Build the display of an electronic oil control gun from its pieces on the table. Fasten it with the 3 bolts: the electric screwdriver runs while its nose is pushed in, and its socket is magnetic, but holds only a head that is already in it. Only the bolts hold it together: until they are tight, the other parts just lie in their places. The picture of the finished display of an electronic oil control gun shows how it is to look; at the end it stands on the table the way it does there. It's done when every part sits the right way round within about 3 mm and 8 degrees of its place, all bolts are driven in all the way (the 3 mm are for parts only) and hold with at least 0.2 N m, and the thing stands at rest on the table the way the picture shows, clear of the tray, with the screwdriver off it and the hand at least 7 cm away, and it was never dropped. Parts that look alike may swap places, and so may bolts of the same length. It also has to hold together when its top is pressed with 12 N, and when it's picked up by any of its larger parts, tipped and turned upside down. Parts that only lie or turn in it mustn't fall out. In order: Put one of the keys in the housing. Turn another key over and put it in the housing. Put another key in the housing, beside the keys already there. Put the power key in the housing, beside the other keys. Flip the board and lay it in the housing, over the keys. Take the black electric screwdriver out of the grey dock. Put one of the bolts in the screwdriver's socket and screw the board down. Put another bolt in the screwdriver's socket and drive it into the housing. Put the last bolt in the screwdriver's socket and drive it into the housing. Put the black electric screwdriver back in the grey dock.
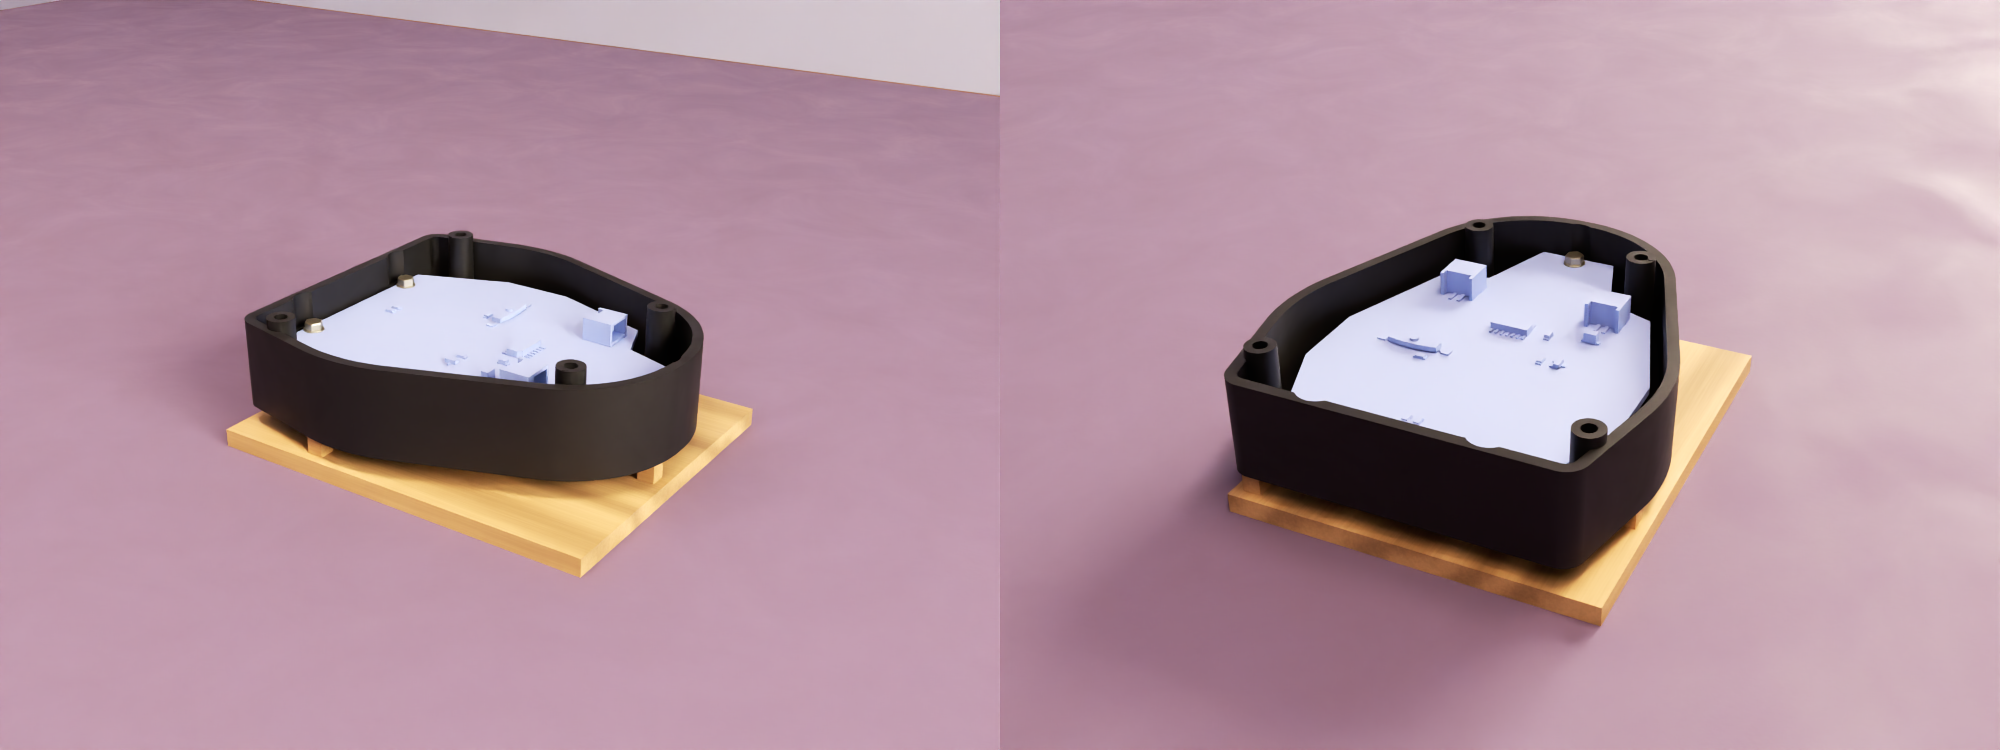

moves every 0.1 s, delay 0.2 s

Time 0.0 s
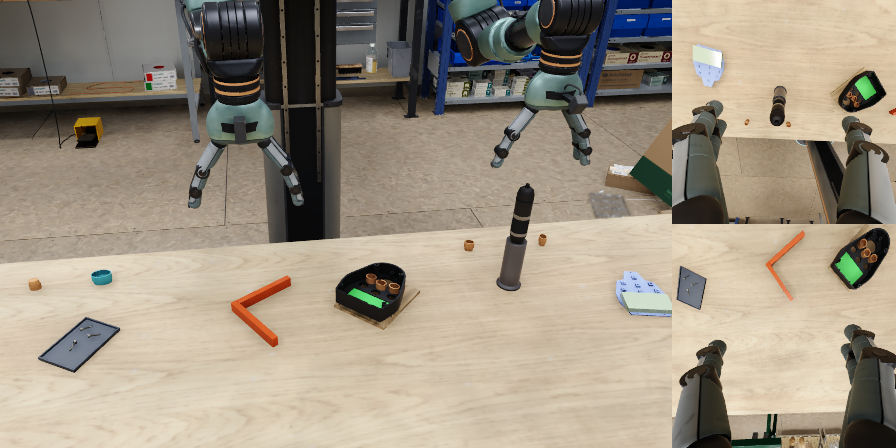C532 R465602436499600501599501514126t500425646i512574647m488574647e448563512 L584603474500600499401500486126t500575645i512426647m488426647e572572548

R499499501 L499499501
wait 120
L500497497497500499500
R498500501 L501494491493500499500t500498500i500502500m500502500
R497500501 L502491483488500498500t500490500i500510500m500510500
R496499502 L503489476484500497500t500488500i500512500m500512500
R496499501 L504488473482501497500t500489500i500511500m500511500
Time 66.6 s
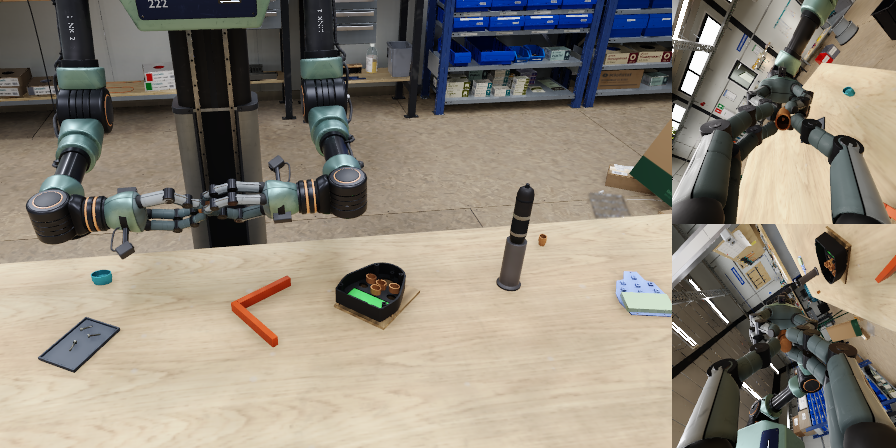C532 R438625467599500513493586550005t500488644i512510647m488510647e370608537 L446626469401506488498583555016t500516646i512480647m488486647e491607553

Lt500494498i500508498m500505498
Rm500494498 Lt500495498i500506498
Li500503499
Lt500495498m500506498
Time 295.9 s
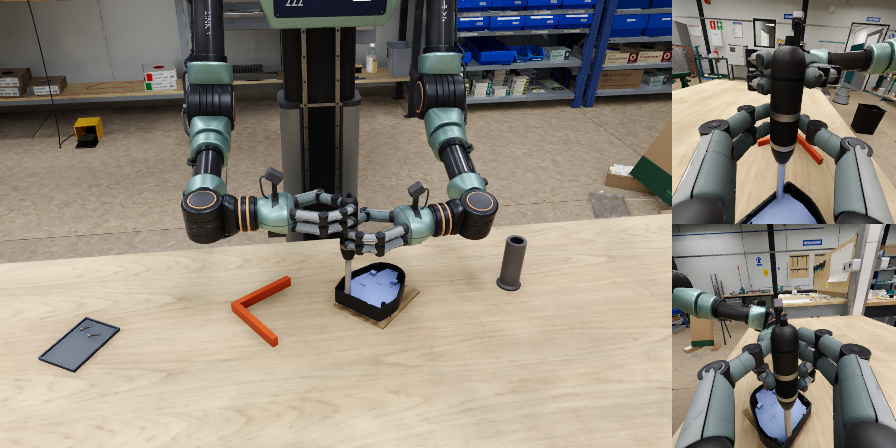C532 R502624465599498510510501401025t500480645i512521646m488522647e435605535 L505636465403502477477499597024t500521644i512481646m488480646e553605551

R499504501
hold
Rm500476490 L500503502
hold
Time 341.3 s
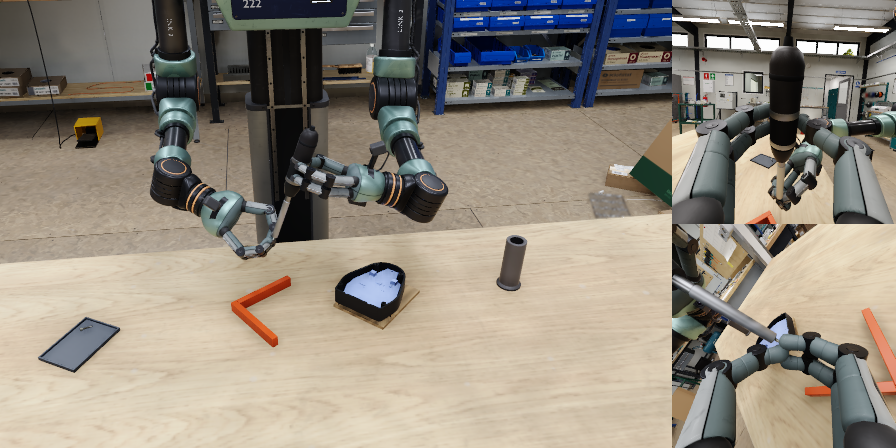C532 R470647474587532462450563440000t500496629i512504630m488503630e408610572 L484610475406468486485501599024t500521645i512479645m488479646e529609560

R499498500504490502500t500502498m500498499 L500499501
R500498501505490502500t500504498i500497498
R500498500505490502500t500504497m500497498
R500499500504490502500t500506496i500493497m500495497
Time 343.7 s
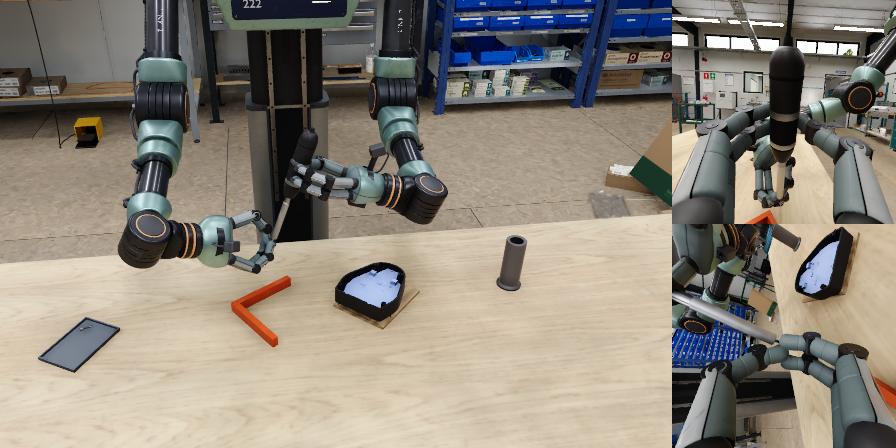C532 R469646474580533549495586450000t500496629i512504631m488503630e415600520 L484611475406468486485501599024t500521645i512479645m488480646e529609560

Rm500498498
L500498501
hold
hold
Rm500497499
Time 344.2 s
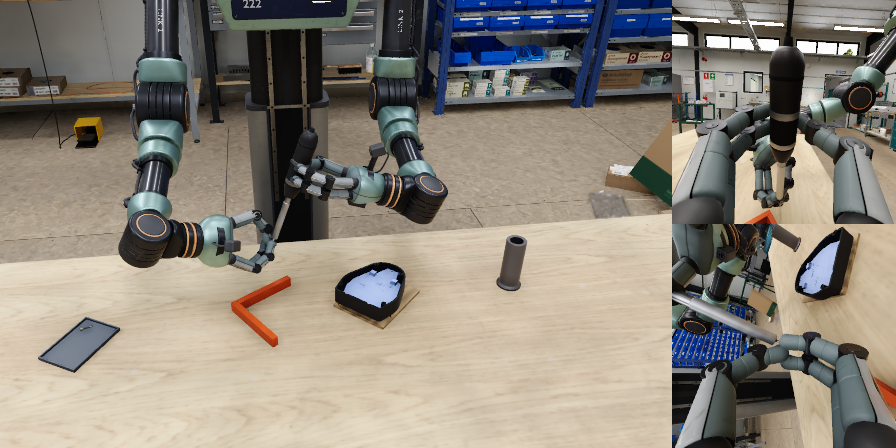C532 R469646474581533549495586450000t500496629i512504631m488503630e415600520 L484611475406468486485501599024t500521645i512479645m488479646e529609560

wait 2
Rm500498499
Rt500502499i500498499
Rt500501499m500499499
R499500501499502500500
R498501501498504500500
R498504502498506500500 Lm500524490
R498505502498507500500
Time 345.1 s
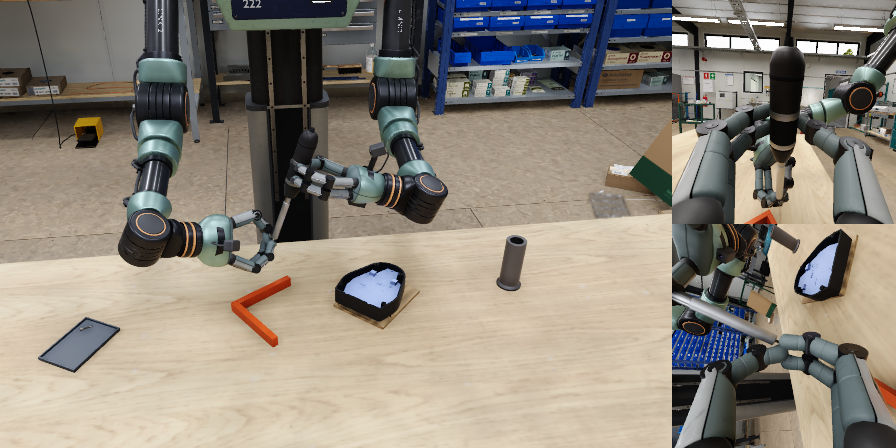C532 R469647474581534547494586449000t500496629i512504631m488503630e415600521 L484611475406468486485501599024t500521645i512479645m488479646e529609560

R498505502497508499500
R498504502497508499500
R498504502497507500500
R499503502498506500500t500503499i500497499m500498499
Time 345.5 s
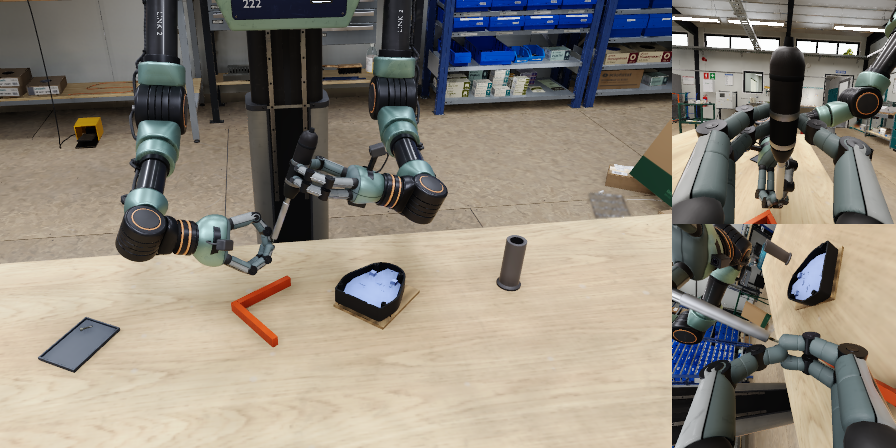C532 R468649474586535537489584447000t500495629i512503631m488503630e412603527 L484611475406468486485501599024t500521645i512479645m488480646e529609560

R499502502499504499500t500501500i500500499m500499500
hold
Ri500501500
hold
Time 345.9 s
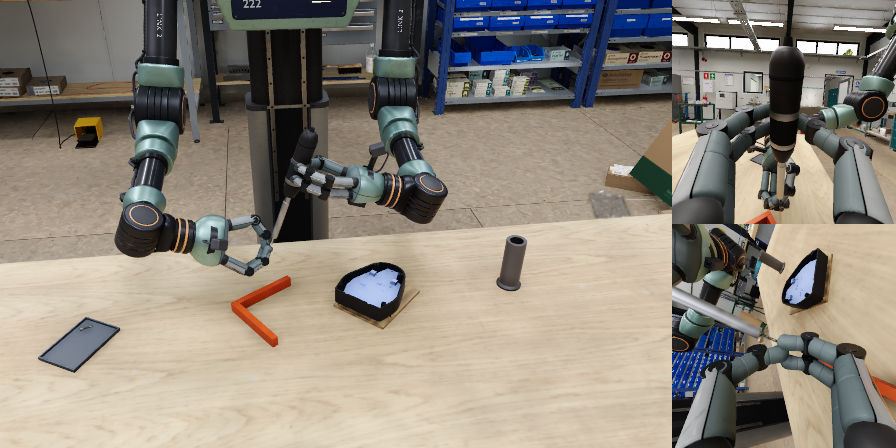C532 R468650474589535530486583446000t500496629i512502630m488504630e410605532 L484611475406468486485501599024t500521645i512479645m488480646e529609560

hold
L500498501
hold
hold
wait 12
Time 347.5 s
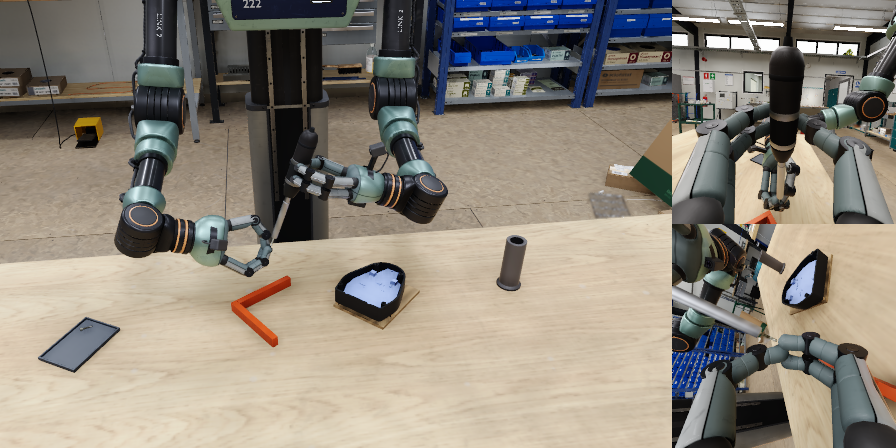C532 R468650474589535530486583446000t500496629i512503630m488504631e410605532 L484611475406468486485501599024t500521645i512479645m488480646e529609560

hold
hold
hold
hold
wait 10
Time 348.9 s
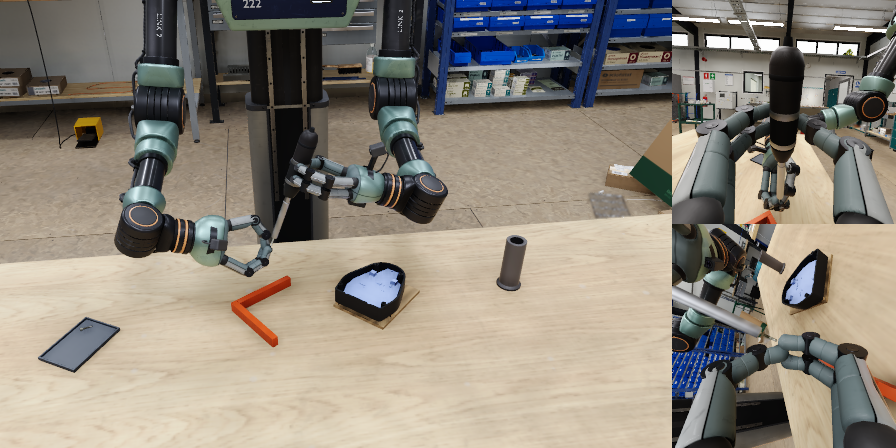C532 R468650474589535530486583446000t500496629i512503630m488504631e410605532 L484611475406468486485501599024t500521645i512479645m488480646e529609560

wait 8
Lm500523491
R497499500499502500500t500500499m500500499 L500499501
R491499498498505500500t500496500i500504501m500503500 L500501502500500499500
R487499498494508500500t500493500i500507501m500506500 L500502503501500497500
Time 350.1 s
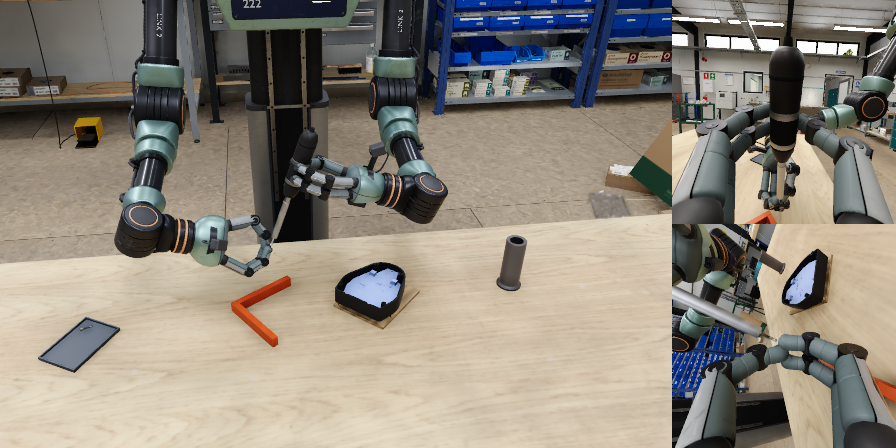C532 R468650474589535530486583446000t500496629i512503630m488504631e410605532 L484611475406468486485501599024t500521645i512479645m488480646e529609560

R486498498490509498500t500484501i500516501m500516501 L500503504501499495500
R493500502484504497500t500494500i500507500m500507500 L501504504501499495500
R507503505478497496500t500489501i500511500m500511500 L502506504501499494500
R518506508474491496500t500496500i500504500m500504500 L503508504502498493500
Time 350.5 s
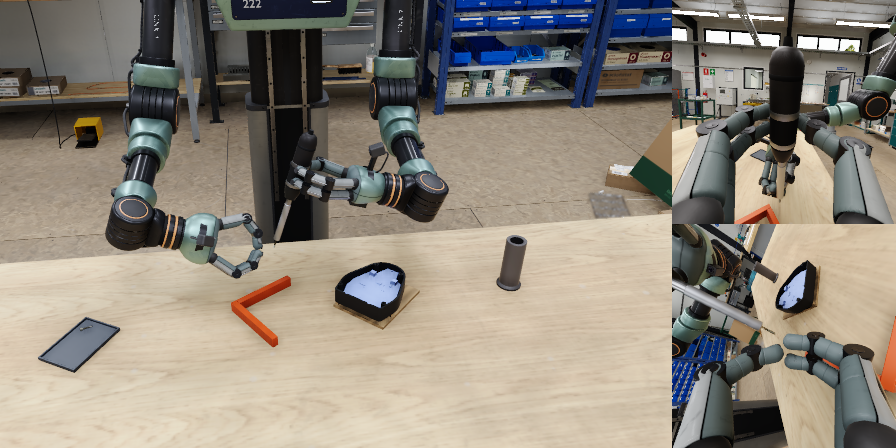C532 R463650473592536518481578441005t500488629i512510631m488510631e404607538 L484612476405472485484500599024t500521645i512479645m488480646e529609561

R522507510472489497500t500489500i500512500m500512500 L503509504502498492500
R521507510472489497500t500496500i500504500m500504500 L502510505502498491500
R519506511472488497500t500490500i500511500m500510500 L502509506502498490500
R519507512472488497500t500496501i500504500m500503500 L502508505501498491500
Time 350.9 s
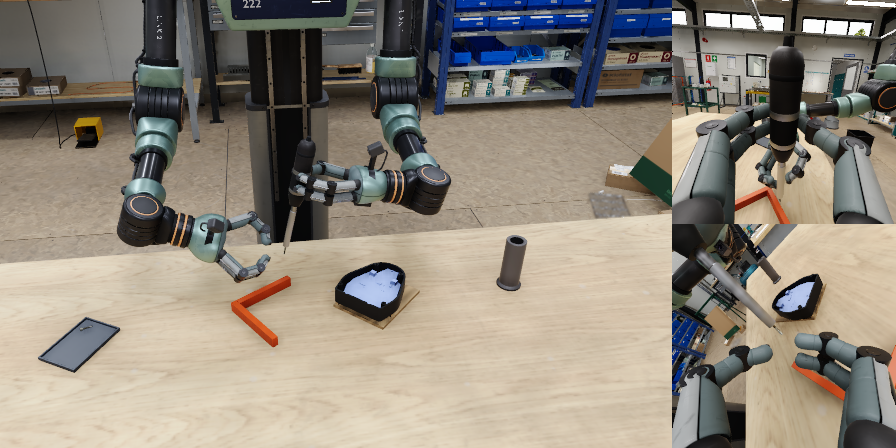C532 R468653476592537514492553415024t500479630i512520631m488520631e407608543 L485616477403482482482499598024t500521645i512479645m488480646e530609564

R520507511472489497500t500491503i500511504m500511504 L502506505501498493500
R521506509473489497500t500497500i500503500m500503500 L501506504501498494500
R520505509474489498500t500494503i500510507m500510507 L501505503501499495500
R516505508477491498500t500494505i500508508m500508508 L501504503501499496500
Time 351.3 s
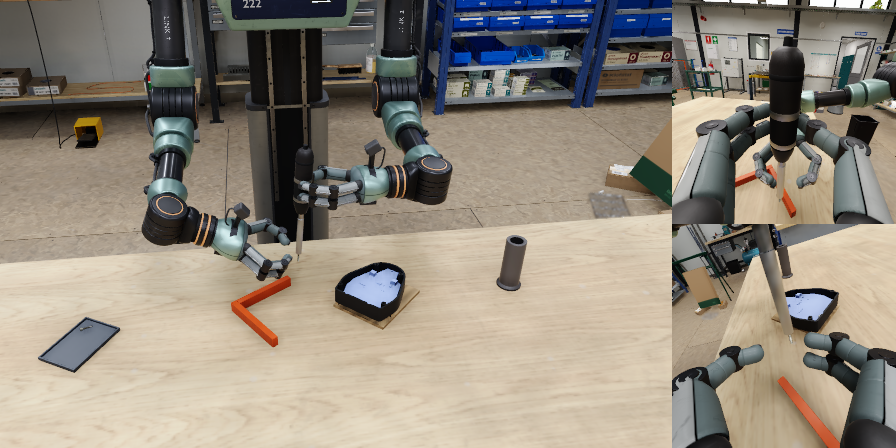C532 R477657480591538514509514401041t500470631i512529632m488528632e414609547 L486620479402495479479500598024t500521645i512479645m488480646e531610569

R512504506483493498500t500486514i500515513m500515513 L501502503501499496500
R507503504490495499500t500480512i500518509m500518509 L501500502
R503501502496498500500t500476508i500523505m500524505 L500499501
Rt500473502i500525501m500526501
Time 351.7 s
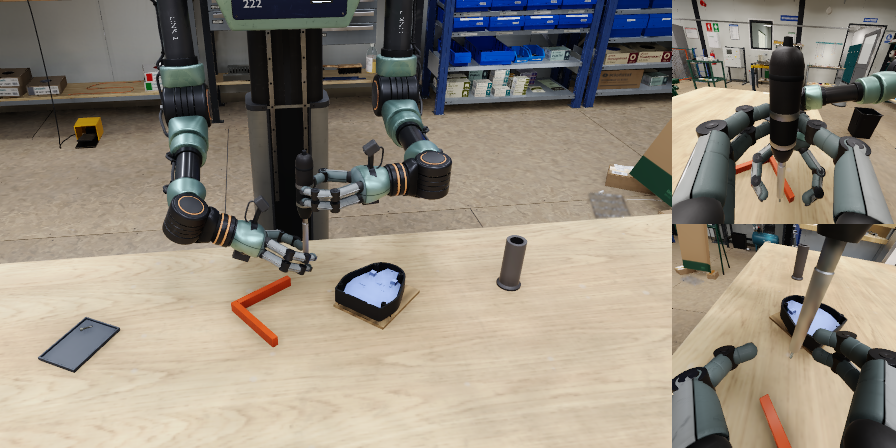C532 R484659483591540513523481405063t500461638i512541642m488541642e419610549 L486623479403502477477499597024t500521645i512479645m488480646e531610571

Rt500483501i500516501m500516501
Rt500490500i500511499m500510499
Rt500495499
B500504500
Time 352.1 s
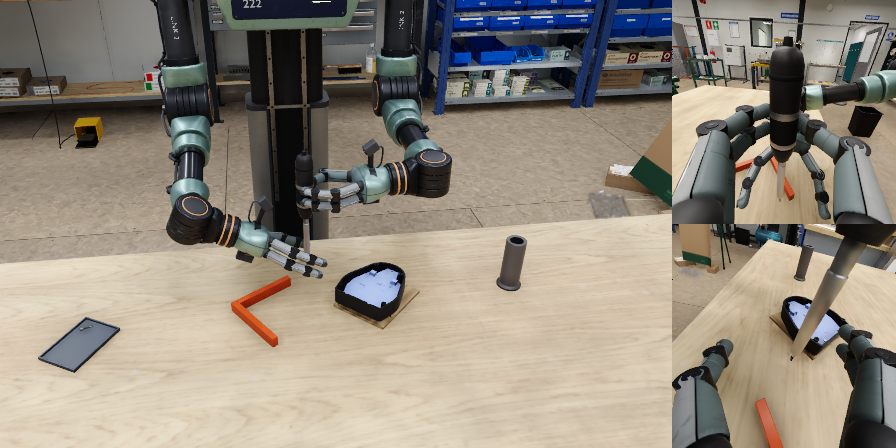C532 R485660483591540514524477406123t500430646i512570647m488570647e420610549 L486623479403503477477499597024t500521645i512479645m488480646e531610571

Ri500501500 B500515500
Rm500501500 B500530500
B500543499
B501553499
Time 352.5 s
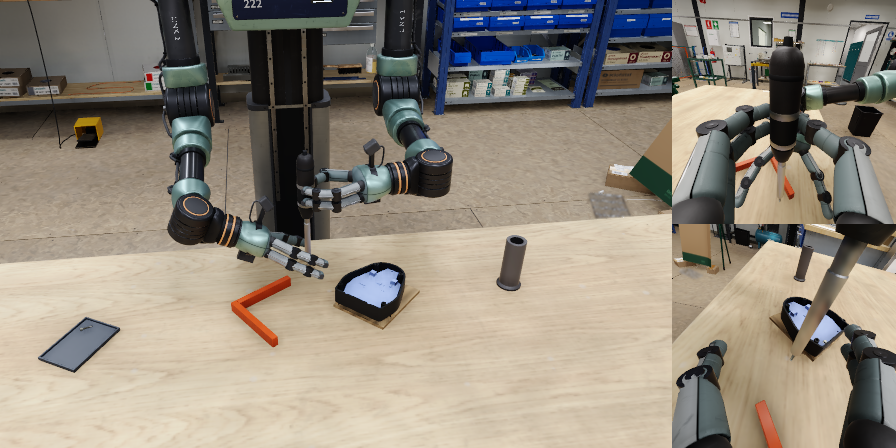C532 R486660483591540514524477406126t500426645i512574646m488573646e422610550 L487623480403503477477500597024t500521645i512479645m488480646e533610571

B501558500
B501557500
B500548500
B500538500
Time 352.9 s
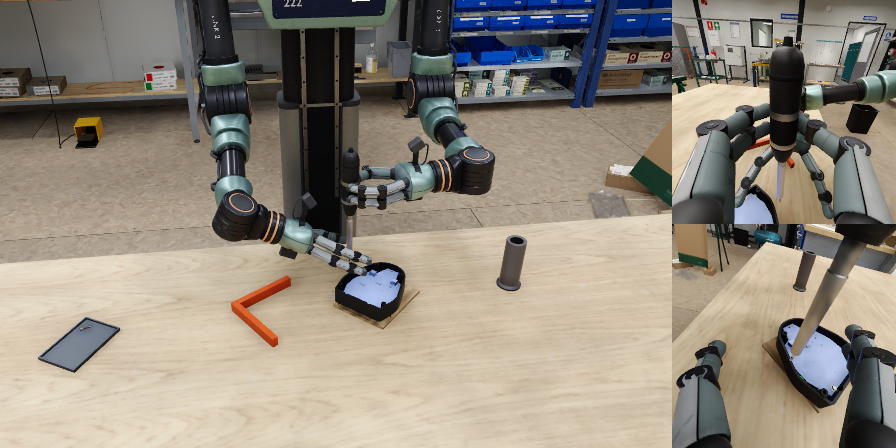C532 R509660486591540513524477406126t500425645i512574647m488574646e444610553 L510623483403503477477500597024t500521645i512479645m488480646e555610574

B500524500
hold
hold
hold
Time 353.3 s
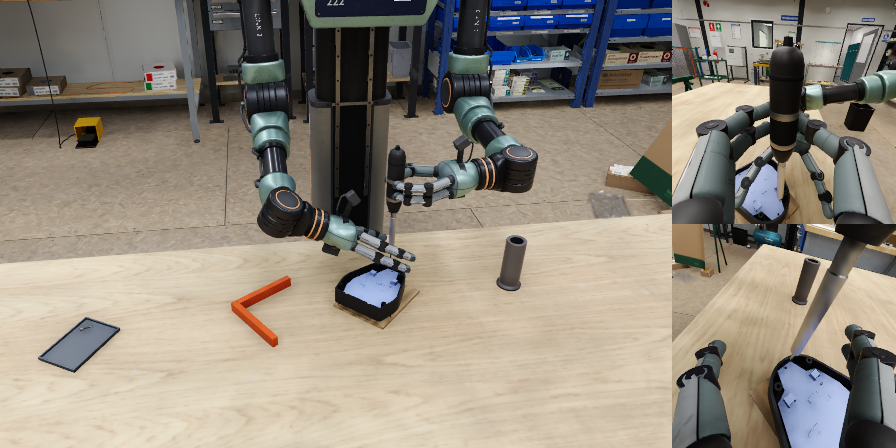C532 R526660489590541513524477406126t500425645i512574647m488574646e460610555 L527623485403502477477500597024t500521645i512479645m488480646e571610576

hold
R502498501499500500500
hold
hold
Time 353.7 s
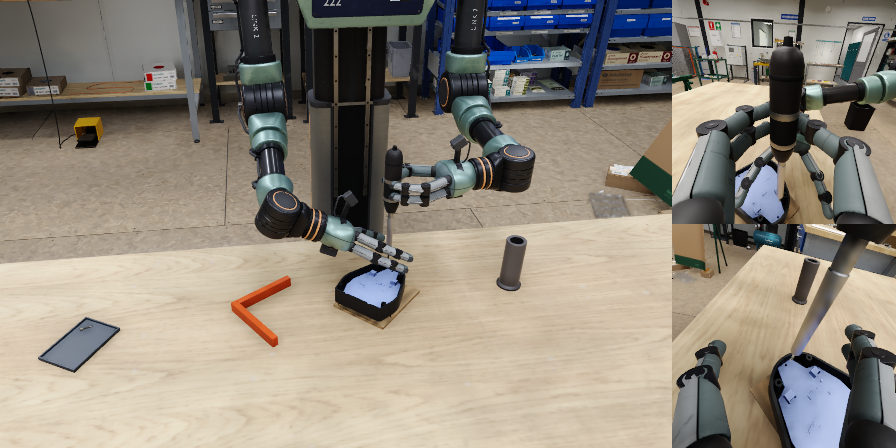C532 R524660488591540513524477406126t500425645i512574647m488574646e460610555 L525623485403503477477500597024t500521645i512479645m488480646e571610576

hold
R499500501
hold
R500499501
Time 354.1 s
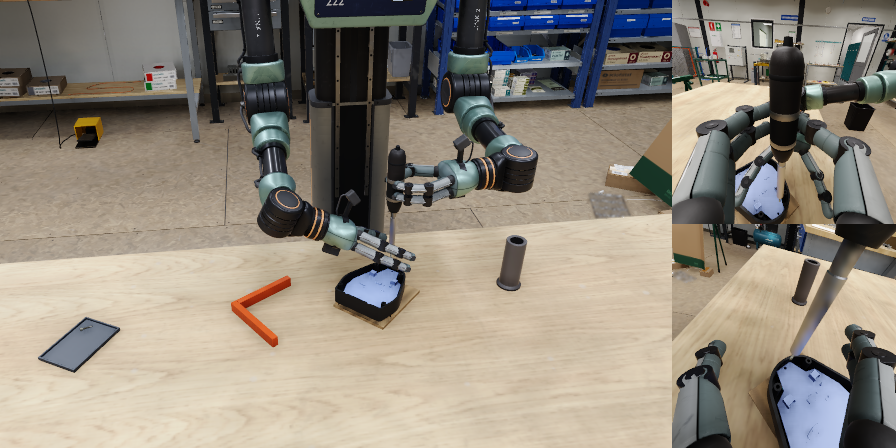C532 R525660488591540513524477406126t500425645i512574647m488574646e460610555 L527623485403503477477500597024t500521645i512479645m488480646e571610576

hold
hold
hold
hold
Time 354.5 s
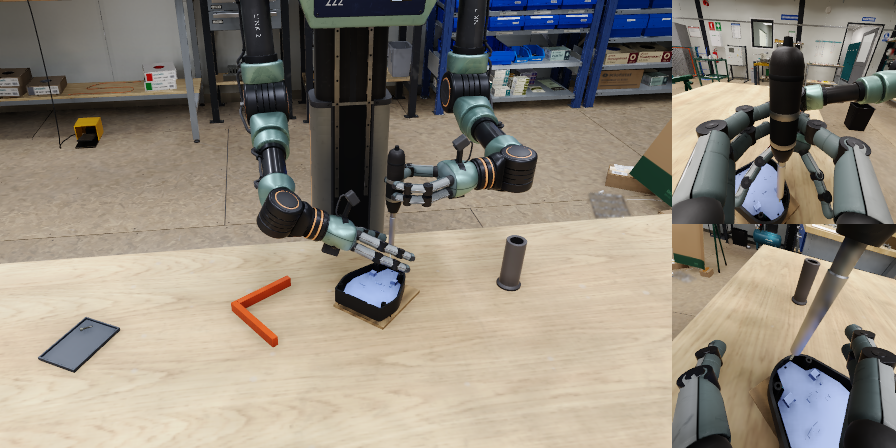C532 R525660489591540513524477406126t500425645i512574647m488574646e460610555 L526623485403503477477500597024t500521645i512479645m488480646e571610576

hold
hold
hold
hold
hold
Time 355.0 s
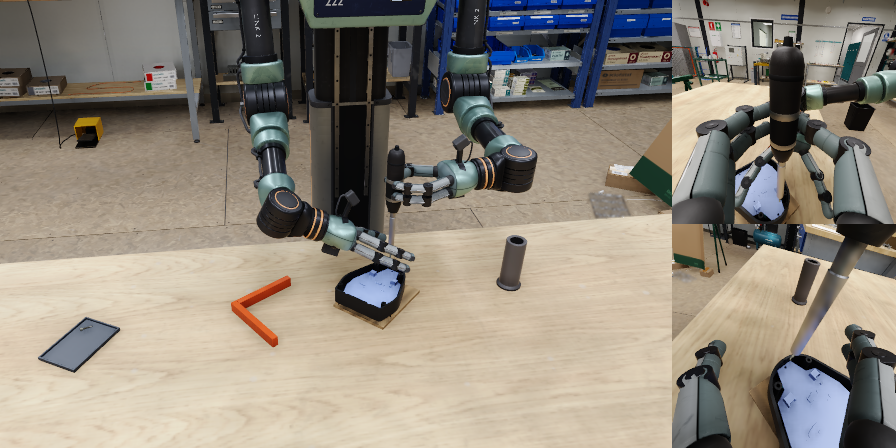C532 R525660489591540513524477406126t500425645i512574647m488574646e460610555 L526623485403503477477500597024t500521645i512479645m488480646e571610576

hold
hold
hold
hold
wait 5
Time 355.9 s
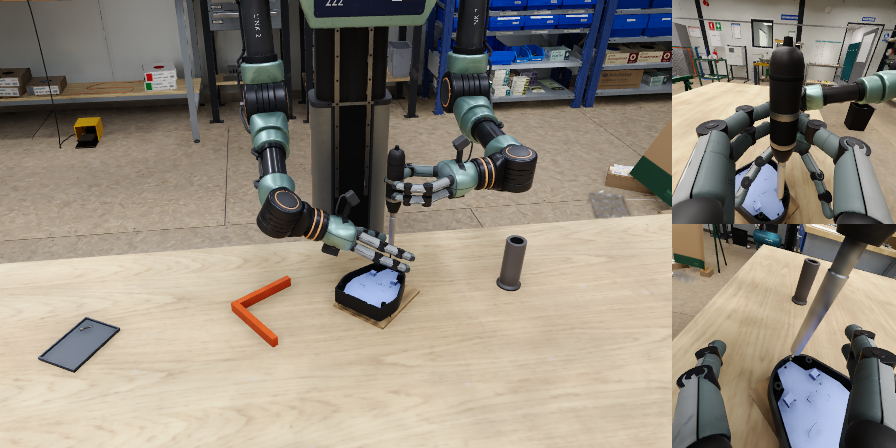C532 R525660489591540513524477406126t500425645i512574647m488574646e460610555 L526623485403503477477500597024t500521645i512479645m488480646e571610576

hold
hold
hold
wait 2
Li500522490
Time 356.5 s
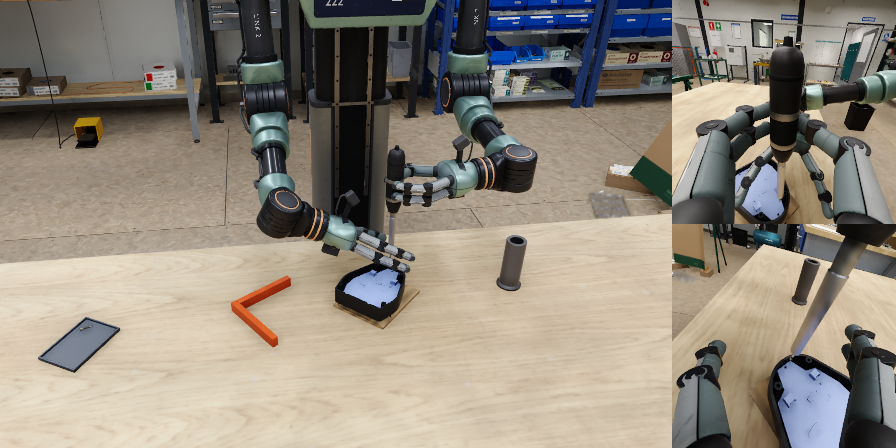C532 R525660489591540513524477406126t500425645i512574647m488574646e460610555 L526623485403503477477500597024t500521645i512479645m488480646e571610576

hold
hold
Li500522491
hold
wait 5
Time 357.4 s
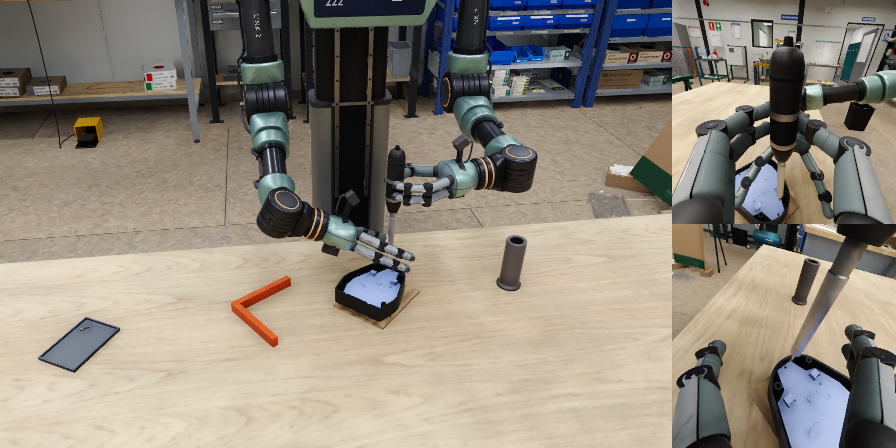C532 R525660489591540513524477406126t500425645i512574647m488574646e460610555 L526623485403503477477500597024t500521645i512480645m488480646e571610576

hold
hold
hold
hold
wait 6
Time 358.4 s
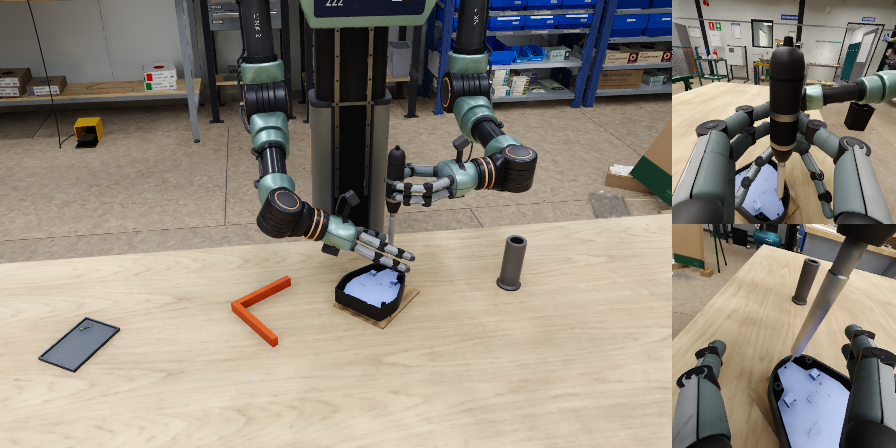C532 R525660489591540513524477406126t500425645i512574647m488574646e460610555 L526623485403503477477500597024t500521645i512480645m488480646e571610576

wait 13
Rt500505500i500496500m500495500 L500500501
R502502503t500513500i500488500m500488500 L502505501
R504505504500499500500t500512500i500489500m500488500 L503511501
R504506504t500510500i500490500m500490500 L503512501
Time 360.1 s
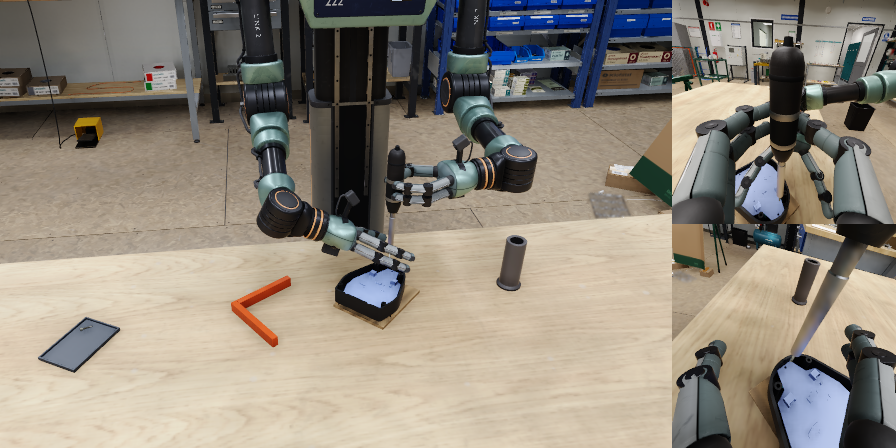C532 R525660489591540513524477406126t500426645i512573647m488573647e460610555 L526623485403503477477500597024t500521645i512480645m488480646e571610576

R503505502t500499501i500501500m500499500 L503511501
R501506502t500501502i500498501m500498501 L501509501
R500506501t500502501i500498501m500497501 L499507502
Rt500504500 L499503502
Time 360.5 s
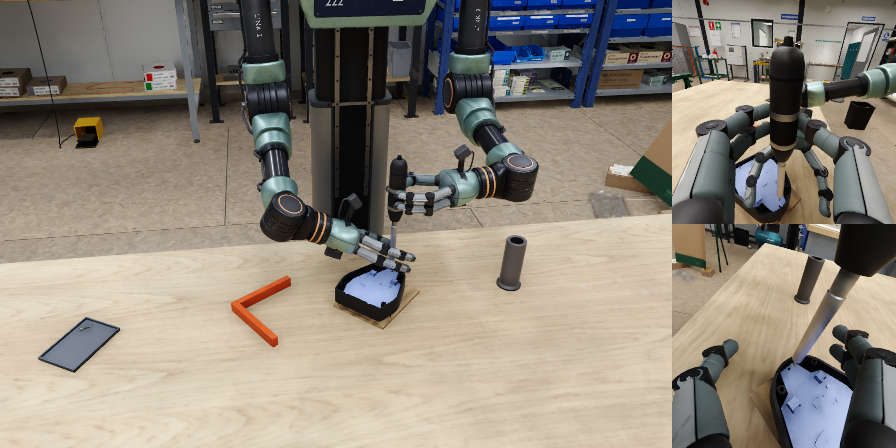C532 R526663490590540514525477406105t500439646i512561647m488560647e461610555 L528628485403503477477500597024t500521645i512480645m488480646e573610575

Rt500503500i500497500m500497500
R500499501500500501500t500503500i500497500m500498500 L500499501
Rm500498500
Rt500503500i500498500m500498500
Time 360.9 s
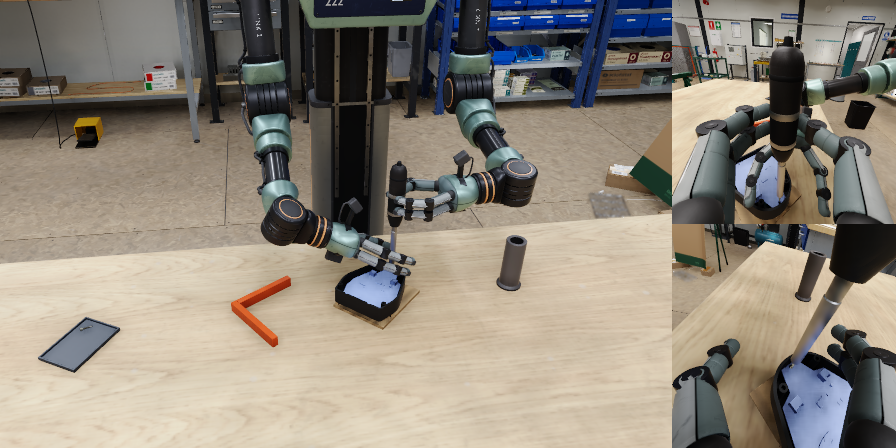C532 R526664490591540514525477406101t500441647i512559648m488558648e461609554 L528630485403503477477500597024t500521645i512480645m488480646e573610575

Ri500497500m500497500
Rt500503500
Ri500497500m500498500
Rt500497499i500502499m500504499
Ri500503499m500504499
hold
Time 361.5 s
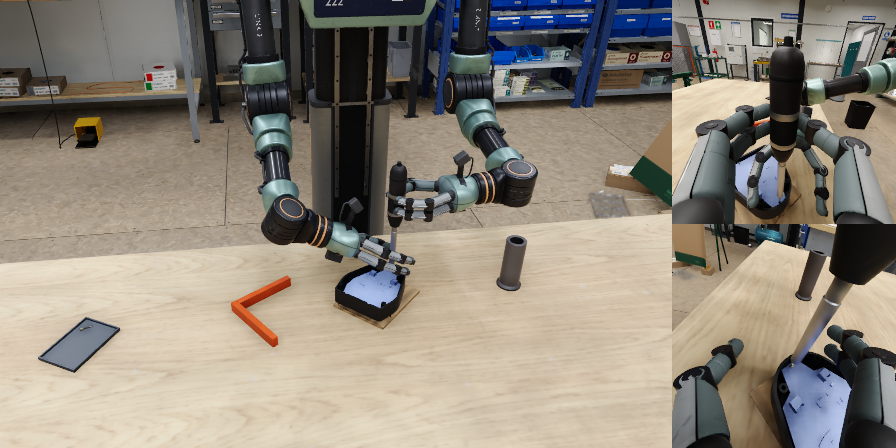C532 R527664490590541514525477406092t500445647i512555648m488554647e461609554 L528631485403503477477500597024t500521645i512480645m488480646e573610575

hold
hold
hold
hold
hold
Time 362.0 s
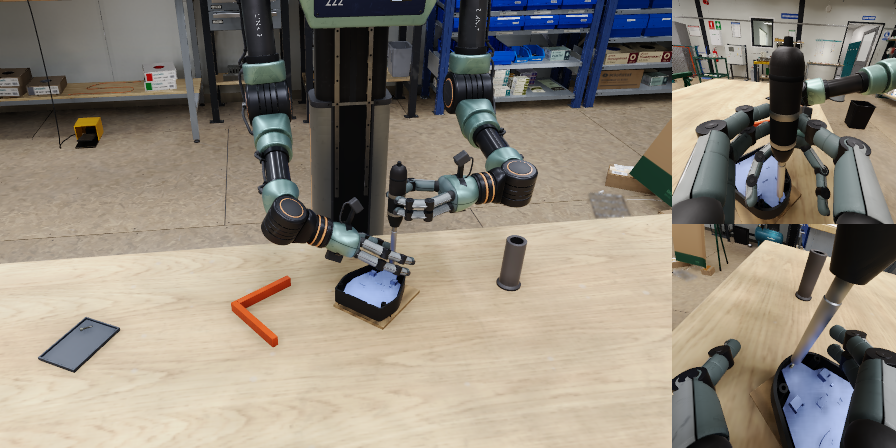C532 R527664490590541514525477406099t500442646i512558647m488558647e461609554 L528630485403503477477500597024t500521645i512480645m488480646e573610575

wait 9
Li500521492
hold
hold
Lm500524490
hold
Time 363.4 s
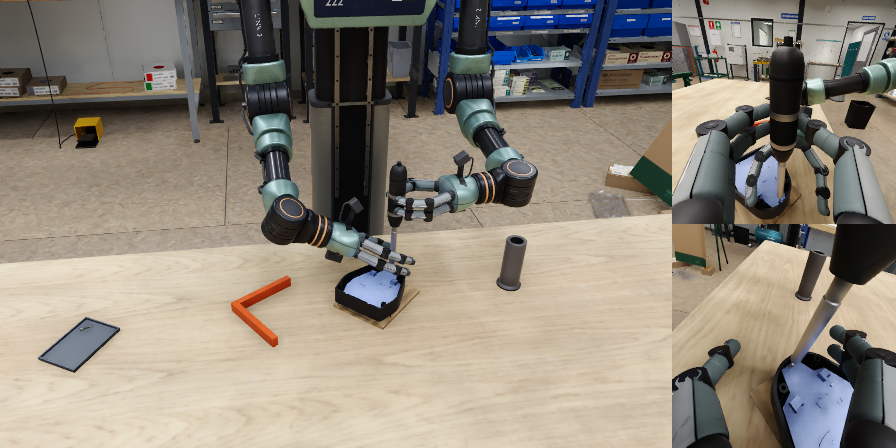C532 R527664490590541514525477406099t500441646i512558647m488558647e461609554 L528631485403503477477500597024t500521645i512479645m488480646e573610575

hold
hold
hold
hold
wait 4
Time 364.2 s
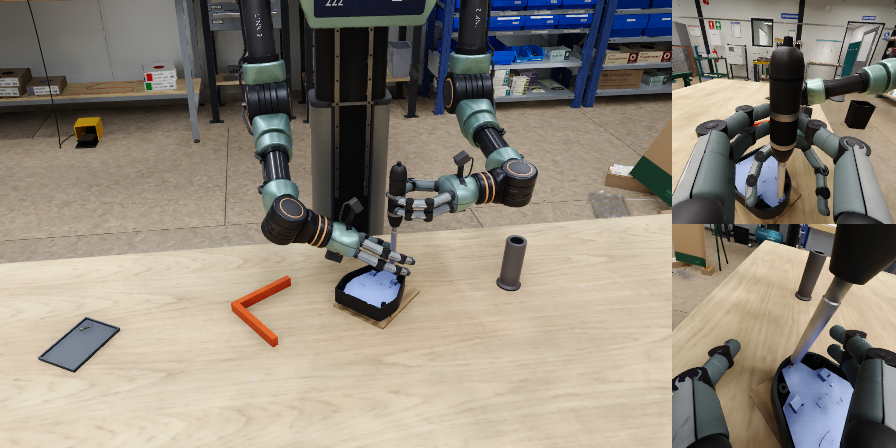C532 R527664490590541514525477406099t500441646i512558647m488558647e461609554 L528631485403503477477500597024t500521645i512479645m488480646e573610575

hold
hold
hold
hold
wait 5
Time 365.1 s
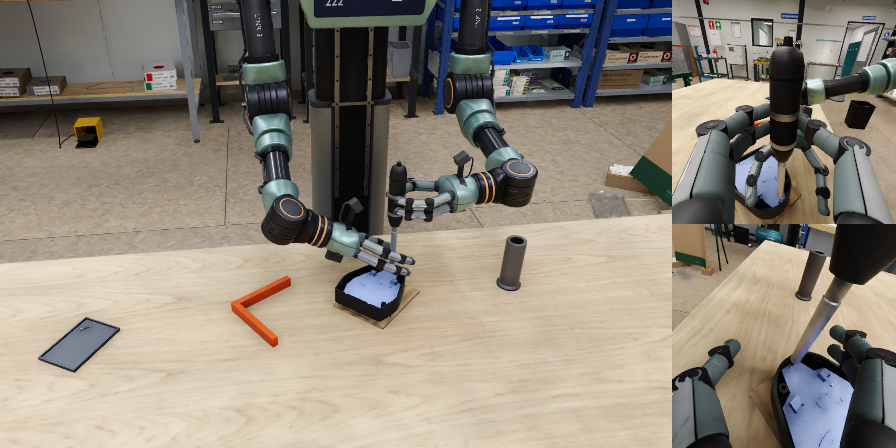C532 R527664490590541514525477406099t500441646i512558647m488558647e461609554 L528631485403503477477500597024t500521645i512479645m488480646e573610575

hold
hold
hold
L501498501
hold
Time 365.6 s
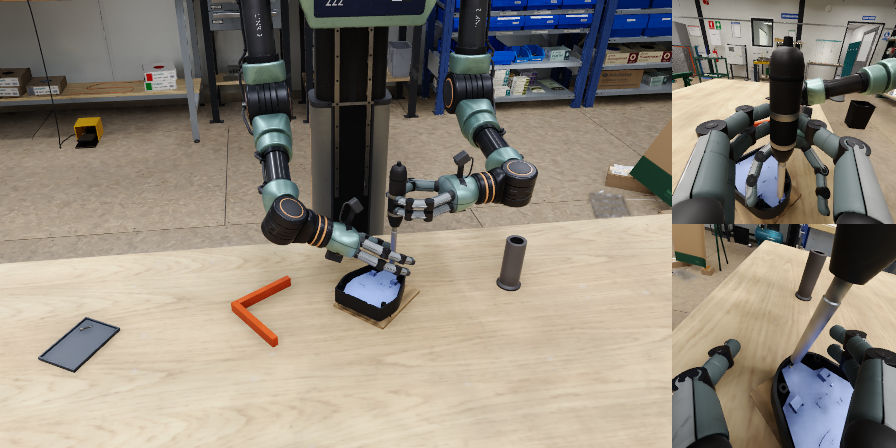C532 R527664490590541514525477406099t500441646i512558647m488558647e461609554 L528631485403503477477500597024t500521645i512479645m488480646e573610575

hold
hold
hold
hold
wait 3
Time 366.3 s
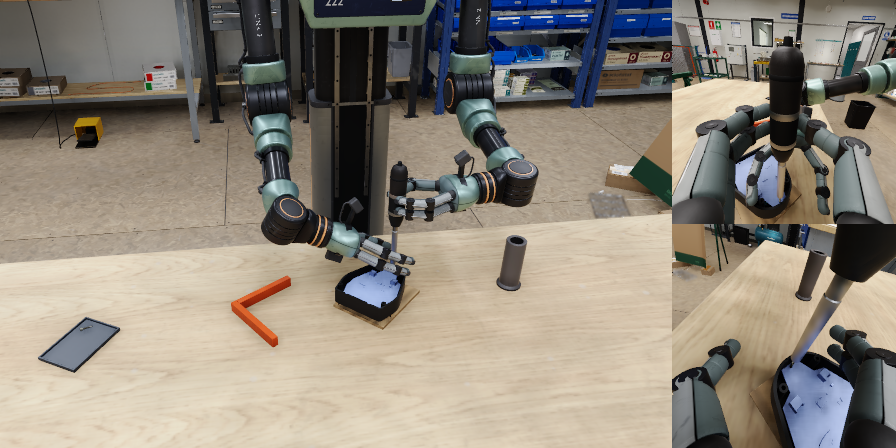C532 R527664490590541514525477406099t500441646i512558647m488558647e461609554 L528630485403503477477500597024t500521645i512479645m488480646e573610575

hold
hold
hold
hold
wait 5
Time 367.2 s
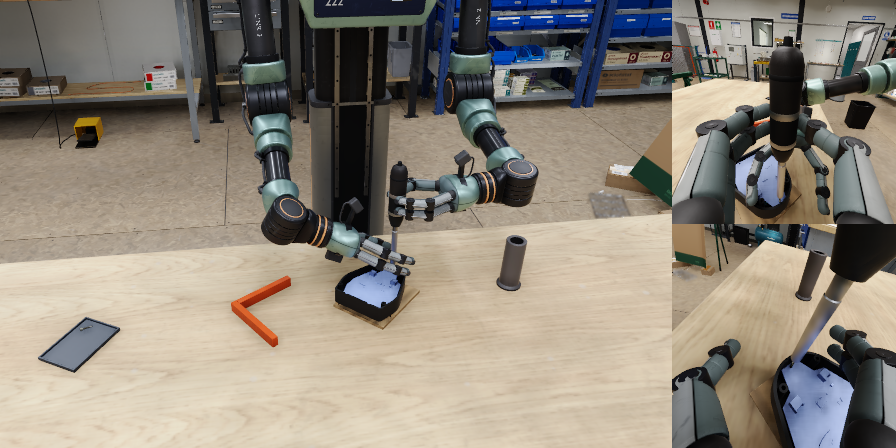C532 R527664490590541514525477406099t500441646i512558647m488558647e461609554 L528630485403503477477500597024t500521645i512479645m488480646e573610575

hold
hold
hold
hold
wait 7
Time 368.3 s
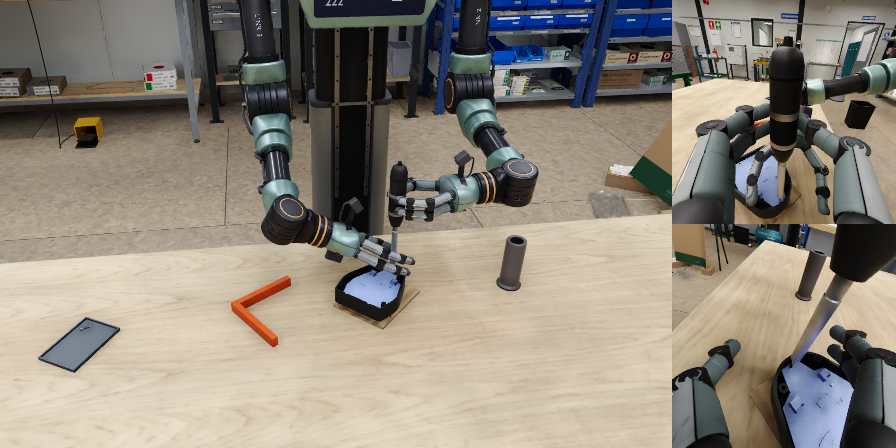C532 R527664490590541514525477406099t500441646i512558647m488558647e461609554 L528630485403503477477500597024t500521645i512479645m488480646e573610575

hold
hold
hold
hold
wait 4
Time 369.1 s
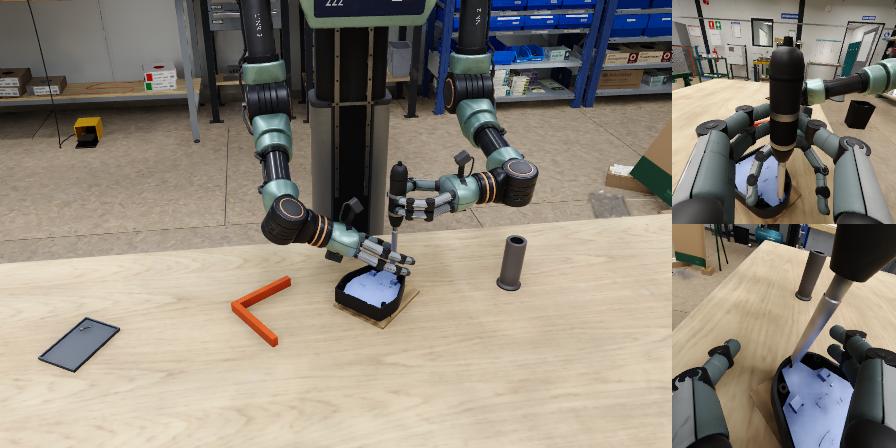C532 R527664490590541514525477406099t500441646i512558647m488558647e461609554 L528630485403503477477500597024t500521645i512479645m488480646e573610575

hold
hold
hold
hold
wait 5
